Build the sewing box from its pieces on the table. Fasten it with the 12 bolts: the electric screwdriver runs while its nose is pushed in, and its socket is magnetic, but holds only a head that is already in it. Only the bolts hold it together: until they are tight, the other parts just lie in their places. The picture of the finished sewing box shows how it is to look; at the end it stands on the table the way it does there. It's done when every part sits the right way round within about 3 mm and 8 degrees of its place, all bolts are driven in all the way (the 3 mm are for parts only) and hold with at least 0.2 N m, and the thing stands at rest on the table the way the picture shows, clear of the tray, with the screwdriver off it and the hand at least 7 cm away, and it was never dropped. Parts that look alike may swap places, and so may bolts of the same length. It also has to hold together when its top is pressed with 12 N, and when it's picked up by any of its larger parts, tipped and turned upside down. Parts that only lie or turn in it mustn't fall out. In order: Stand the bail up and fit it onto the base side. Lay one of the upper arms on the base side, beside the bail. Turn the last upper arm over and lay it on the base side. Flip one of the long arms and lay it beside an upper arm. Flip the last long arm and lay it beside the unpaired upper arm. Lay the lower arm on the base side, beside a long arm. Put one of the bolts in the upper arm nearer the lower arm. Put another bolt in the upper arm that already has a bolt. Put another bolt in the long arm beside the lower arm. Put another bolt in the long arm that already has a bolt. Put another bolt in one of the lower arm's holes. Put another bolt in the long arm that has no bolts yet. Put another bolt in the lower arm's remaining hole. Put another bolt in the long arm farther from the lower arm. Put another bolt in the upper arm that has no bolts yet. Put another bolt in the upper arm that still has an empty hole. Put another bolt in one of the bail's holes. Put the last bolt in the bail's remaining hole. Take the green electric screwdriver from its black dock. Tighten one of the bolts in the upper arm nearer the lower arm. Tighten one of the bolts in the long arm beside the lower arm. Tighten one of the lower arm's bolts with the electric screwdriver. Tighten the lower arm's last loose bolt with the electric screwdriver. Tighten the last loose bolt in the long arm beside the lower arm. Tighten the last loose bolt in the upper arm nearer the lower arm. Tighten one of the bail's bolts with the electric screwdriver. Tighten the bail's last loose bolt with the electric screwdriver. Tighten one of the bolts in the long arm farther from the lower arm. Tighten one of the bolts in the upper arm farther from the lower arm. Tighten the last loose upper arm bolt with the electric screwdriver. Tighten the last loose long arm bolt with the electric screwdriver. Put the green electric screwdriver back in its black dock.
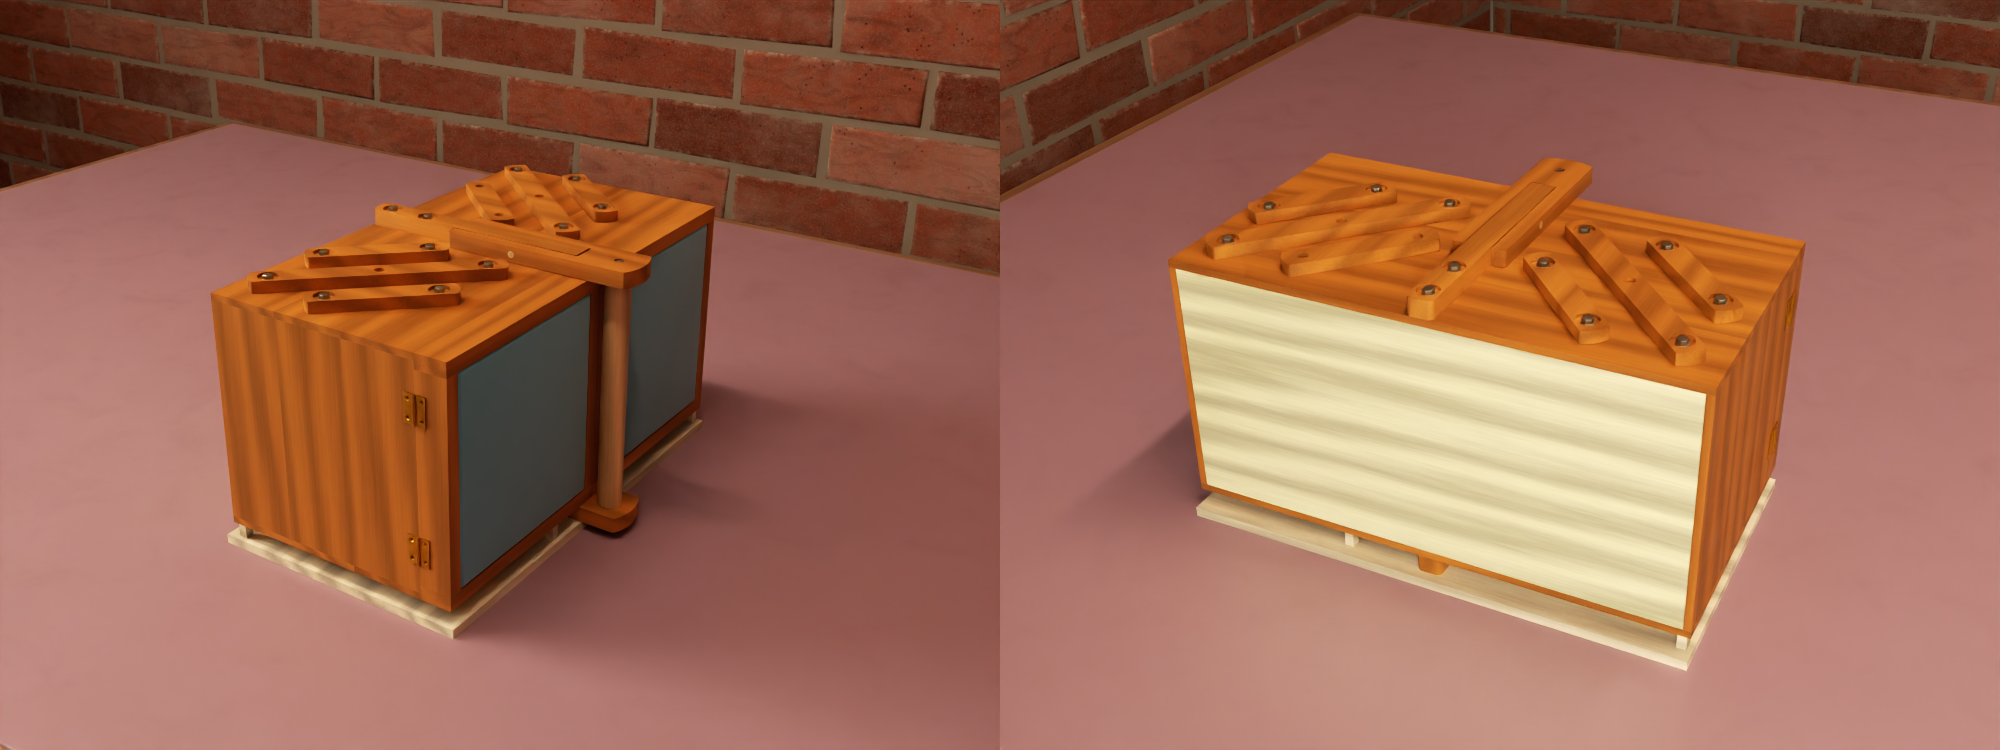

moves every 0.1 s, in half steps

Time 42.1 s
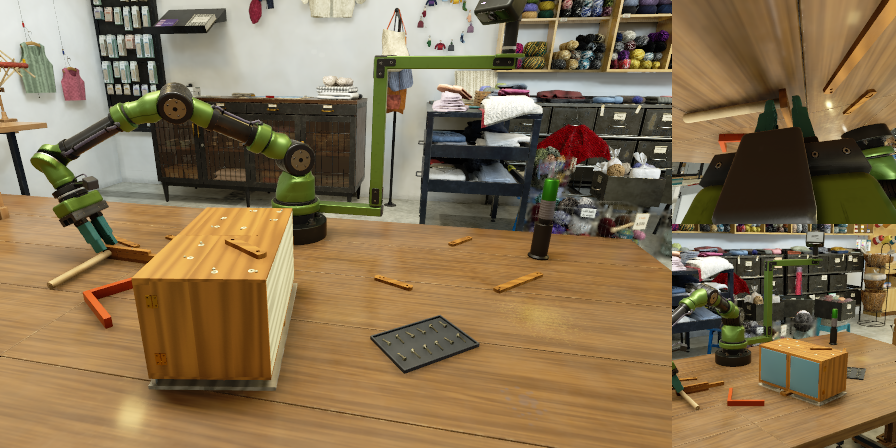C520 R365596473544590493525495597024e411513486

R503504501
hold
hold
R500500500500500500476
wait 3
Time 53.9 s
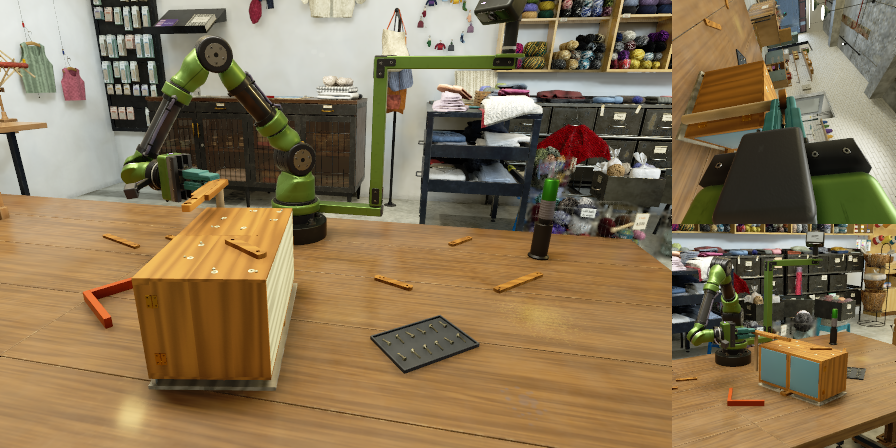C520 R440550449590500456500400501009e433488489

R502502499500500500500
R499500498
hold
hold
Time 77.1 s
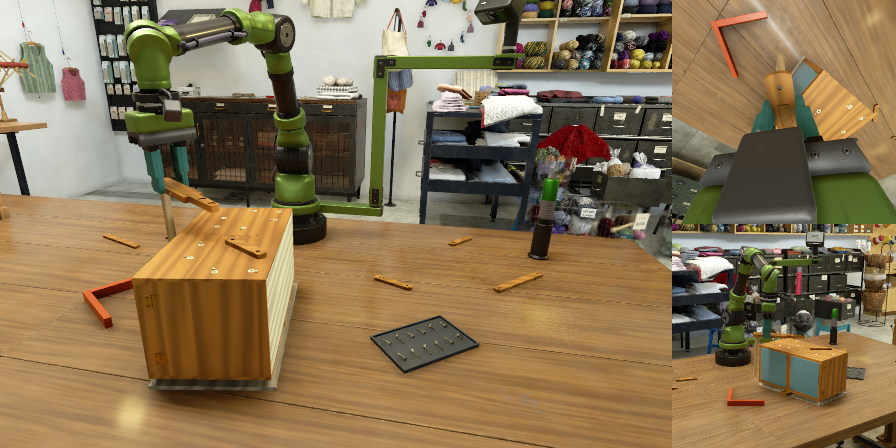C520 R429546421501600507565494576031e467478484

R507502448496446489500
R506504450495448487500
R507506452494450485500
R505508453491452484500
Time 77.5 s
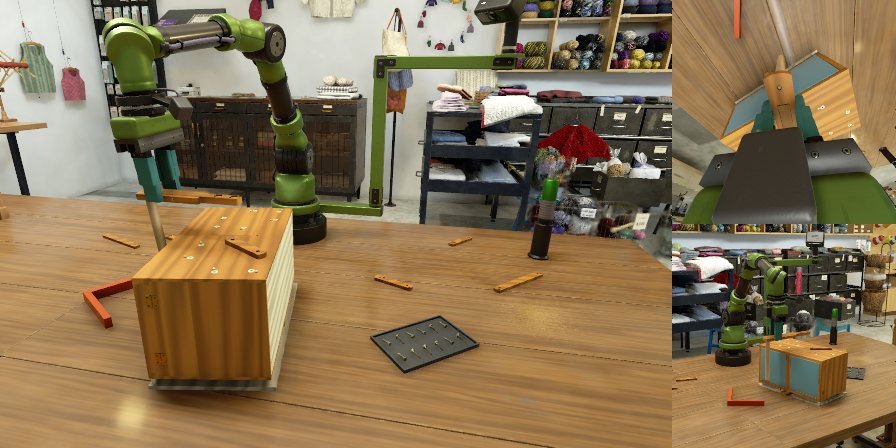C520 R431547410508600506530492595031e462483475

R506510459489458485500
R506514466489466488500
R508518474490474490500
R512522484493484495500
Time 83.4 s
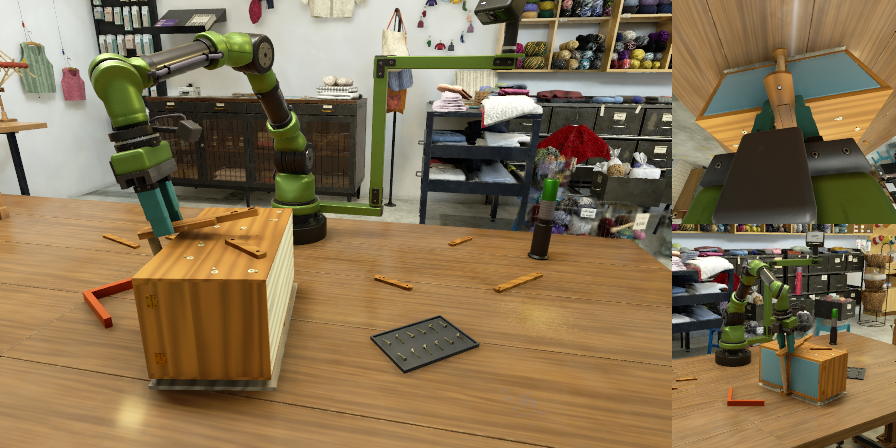C520 R435558401521598501499499600031e458489469

R499504514
R496504514499500503500
R496502500
R494500494505500504500
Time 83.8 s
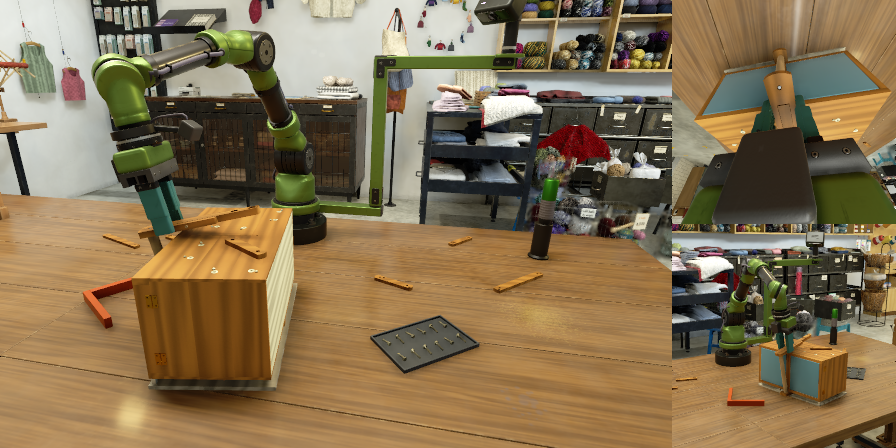C520 R435558402521598499499501600031e458487471

hold
R498500497500500504500
R498502492
R497502499499500505500
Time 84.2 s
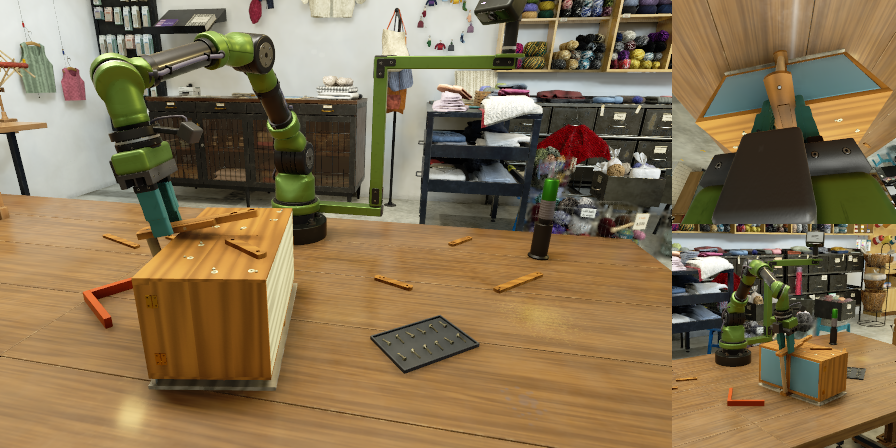C520 R435558401519598501499499600032e458488469

R501502513497500506500
R507502512499500510500
R513502499503500512500
R517502493504500514500
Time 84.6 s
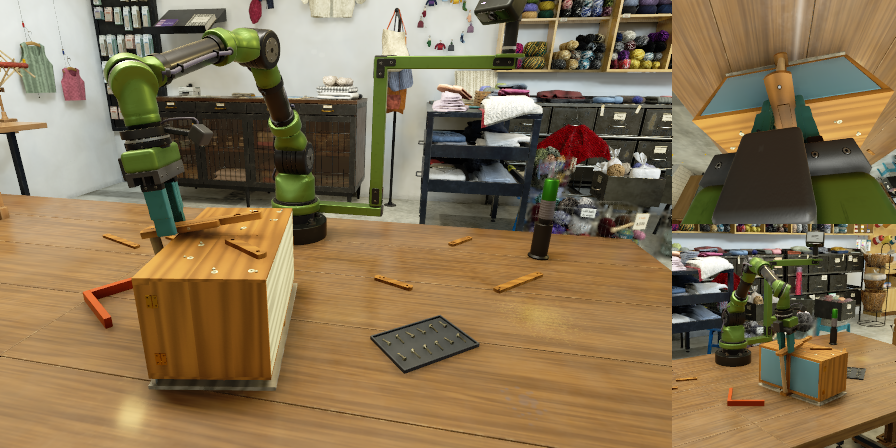C520 R436558402514599499499501600031e461486472

R517504497502500515500
R518504499500500516500
R518506499499500514500
R516506500499500514500
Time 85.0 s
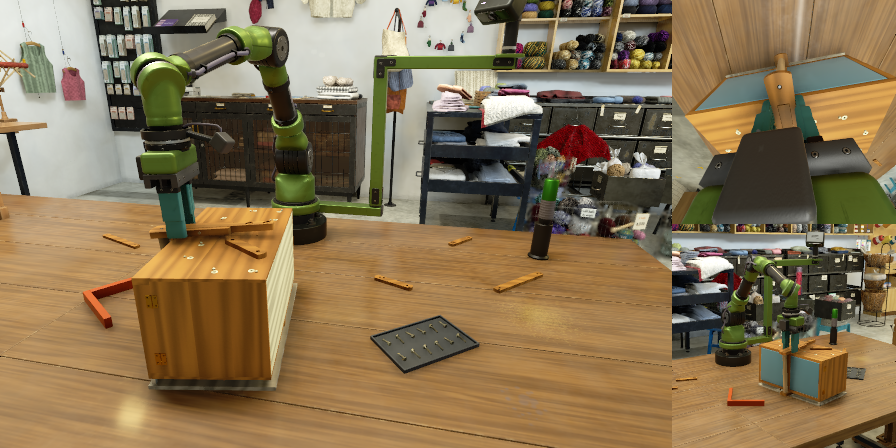C520 R441559402502600500499500600031e466485473

R516506500498500513500
R512504500501500509500
hold
R500502500500500500500
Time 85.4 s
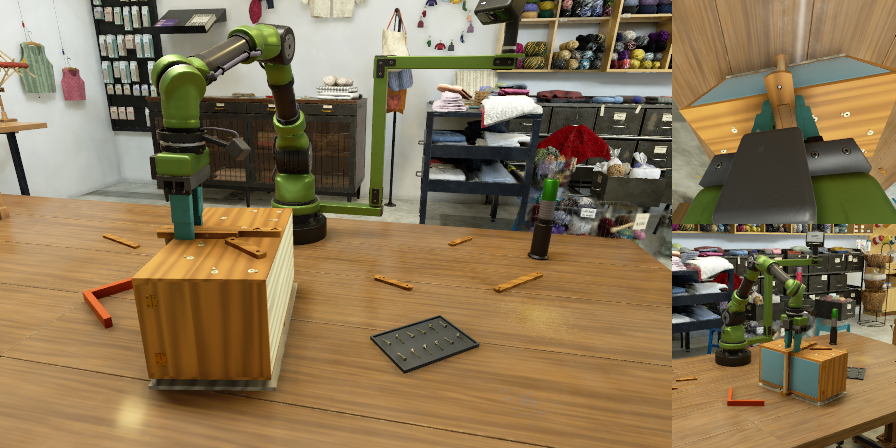C520 R443559402495600500499500600031e469484473

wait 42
R500500500500500500514
R500500500500500500513
hold
hold
hold
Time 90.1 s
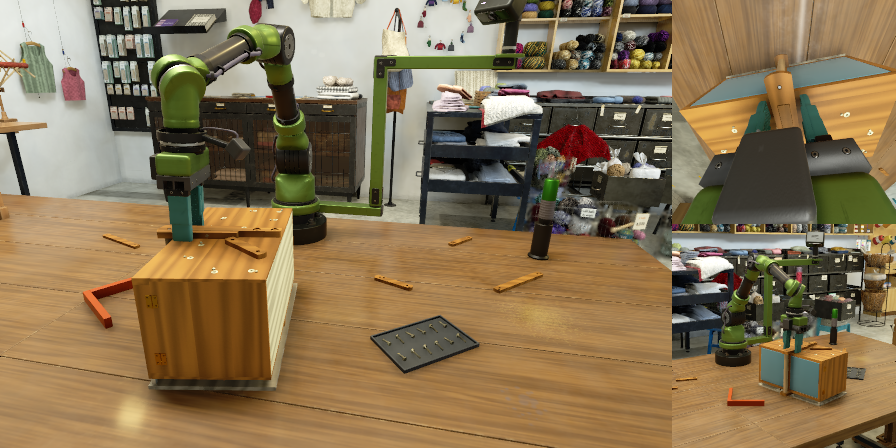C520 R443559402495600500499500600044e469484473

hold
R502498499
R502484499
R503470501
R503464501
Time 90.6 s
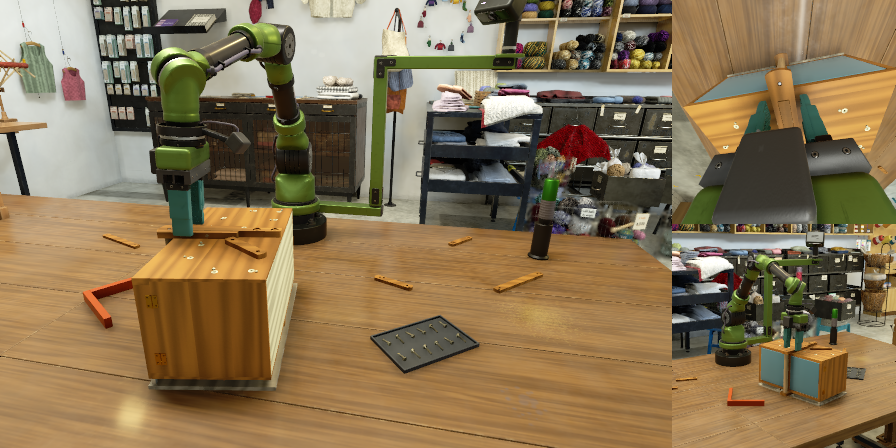C520 R443556402495600500499500600044e469483474

R502466499
R500478500
hold
hold
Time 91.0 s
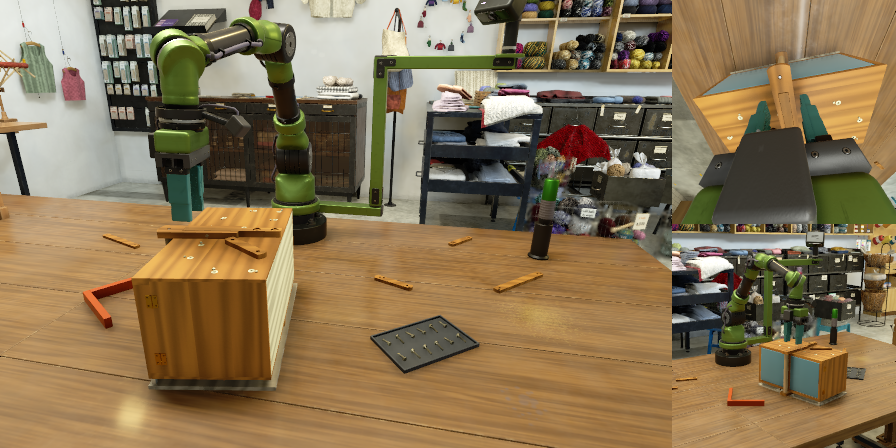C520 R443551402495600500499500600044e469483475

hold
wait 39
R506496499500500500506
R529484495500494493500
R556476493500488488500
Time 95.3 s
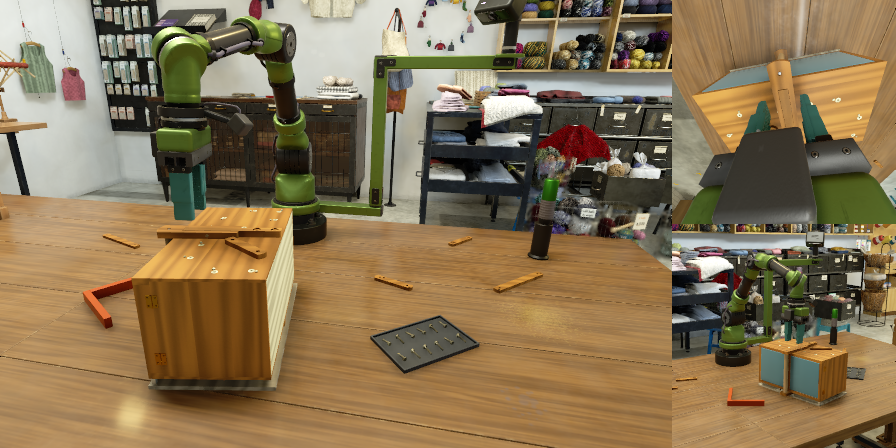C520 R444551402496600500499500600045e469483475

R587486494499482482500
R606502496500478477500
R615512498502476476500
R613516504500478477500
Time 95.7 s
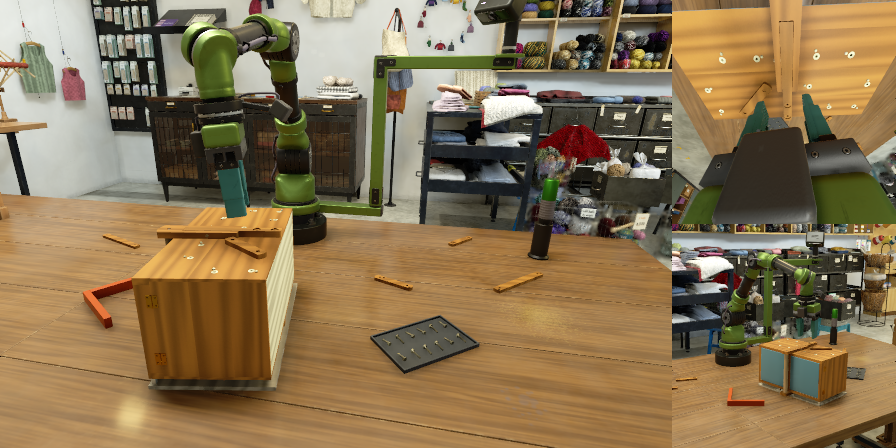C520 R467549400512599501482501598050e472482476

R614516510500480477500
R613518515502480476500
R613518523502480476500
R611518528503482477500
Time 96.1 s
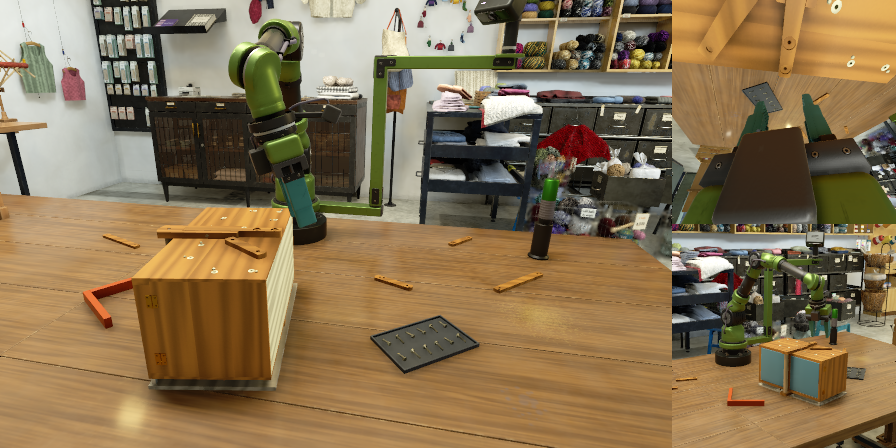C520 R488553403527596505470504595050e475482476

R610516534503484477500
R607516537503484477500
R603514542503484477500
R600514546504486479500
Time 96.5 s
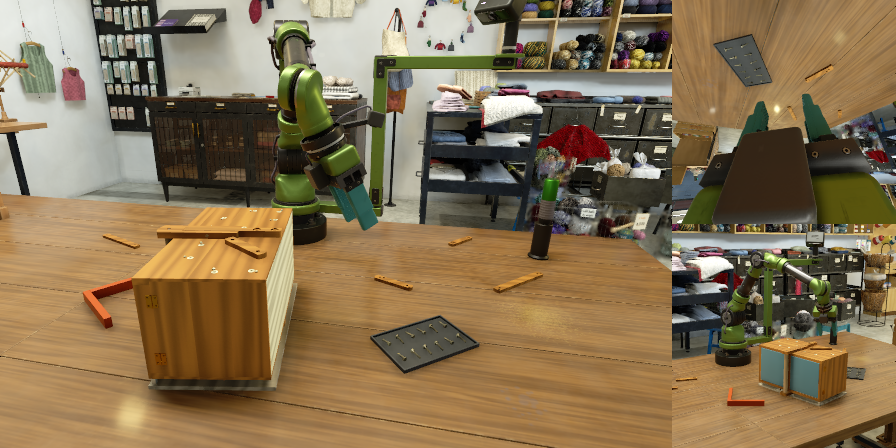C520 R515557412543589512458508590050e478481477

R598514550504488479500
R598514554506488478500
R595514560507488480500
R591516565508488482500
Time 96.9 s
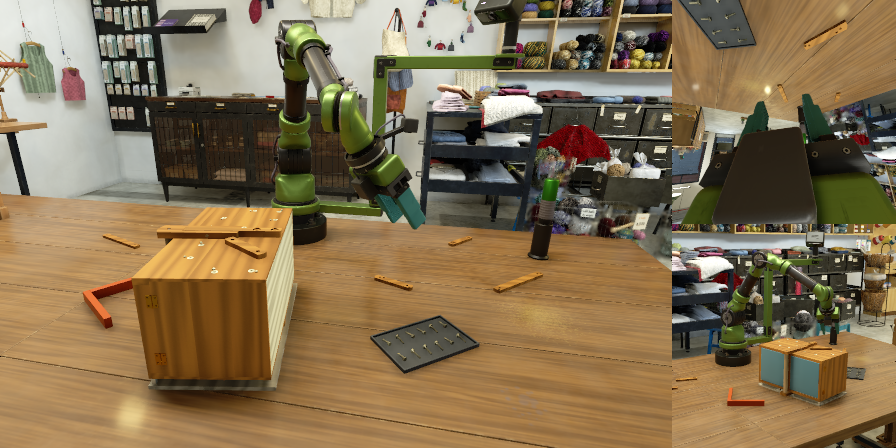C520 R536560423555581520451512586050e481481478

R585516571506490483500
R583516575507490484500
R578514579509492483500
R572516581510492485500
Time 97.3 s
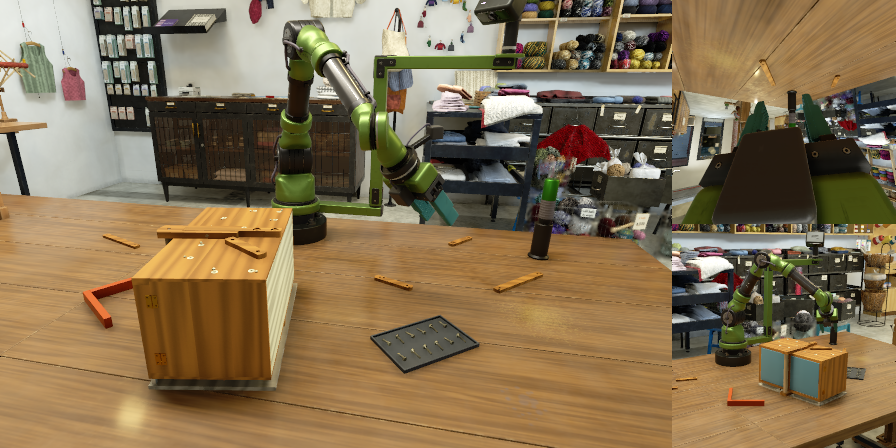C520 R552563437561574528447513583050e484481479

R568516585509492488500
R563518588510494490500
R559520593510494490500
R553522596511494491500
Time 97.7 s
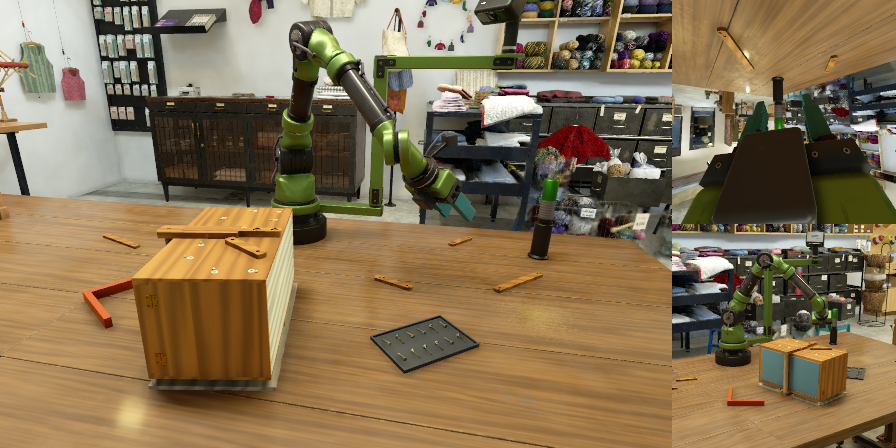C520 R568568459566565537443512581050e488481480

R545526598512494493500
R538530598511494496500
R530534600511494498500
R523538600510496501500
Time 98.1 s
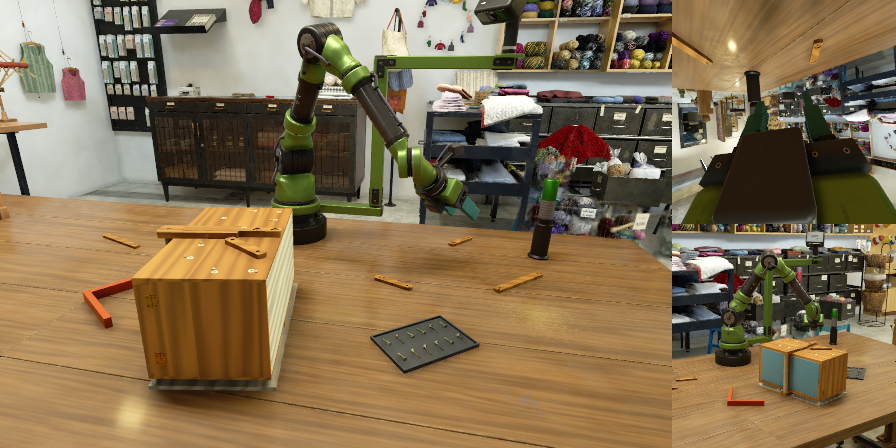C520 R577574480567559545440507580050e493483479

R514546596510496501500
R506552587508494502500
R502556563506496503500
R501552541504498502500
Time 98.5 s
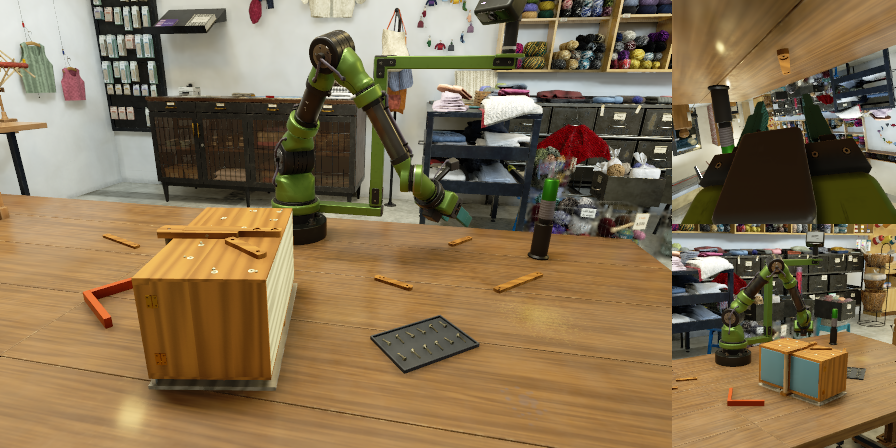C520 R579585498564557551437501578050e499488475

R498532520
R499510505
hold
hold
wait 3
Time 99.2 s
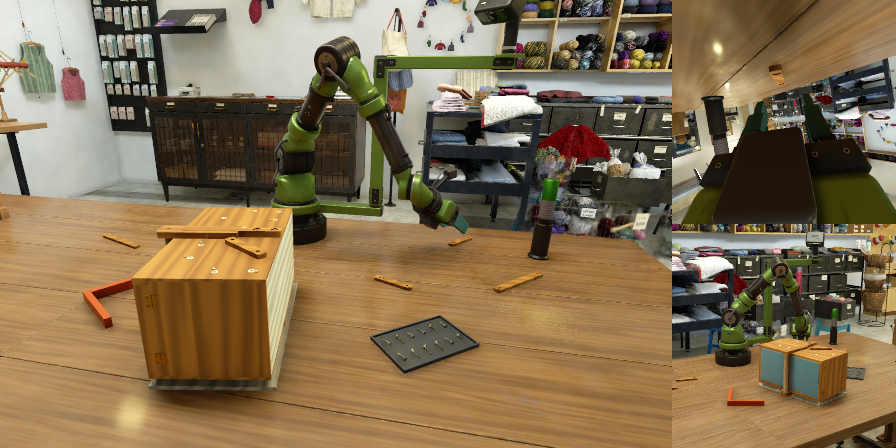C520 R579589501564557552437500578050e501490473

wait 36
R503502501498500501477
R506506503
R510510506496500505500
R512514509495502507500
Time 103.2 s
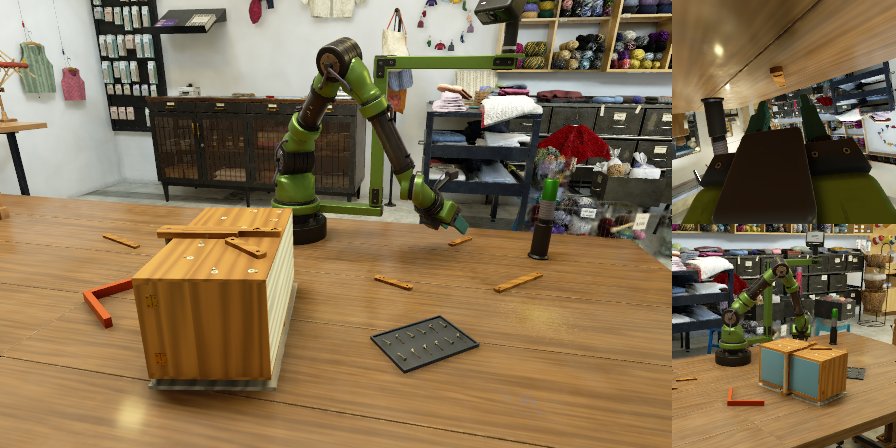C520 R580591501563559551437500578036e503491473

R516518512493502508500
R520524514493502511500
R521524513491502512500
R518520511492502509500
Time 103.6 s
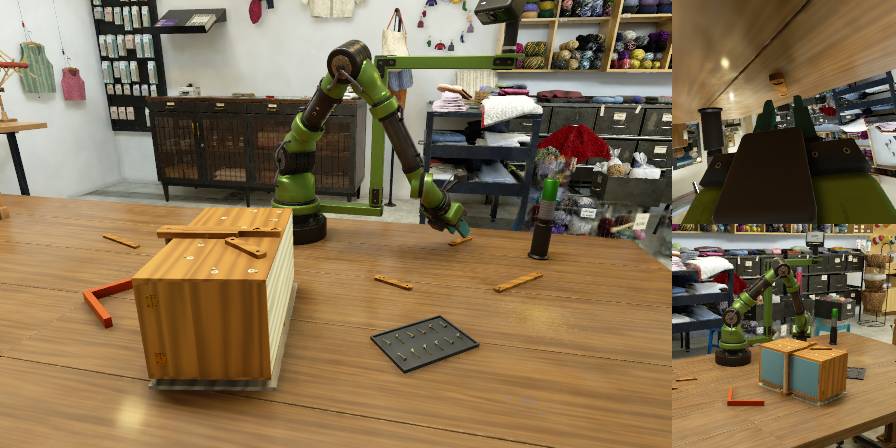C520 R584595504558567546438500578027e508492476

R512514509494502506500
R508510507496500505500
R506508503498500504500
R503508501
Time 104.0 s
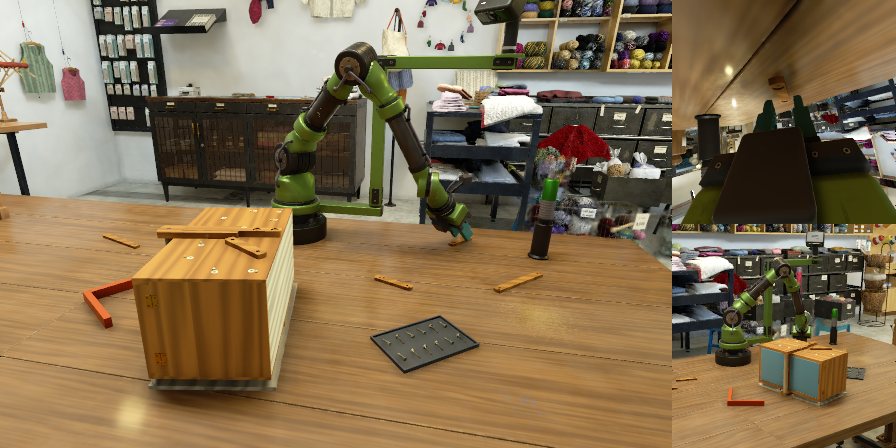C520 R586598506556570544438500579027e511493478

R500508500
R500508500
hold
hold
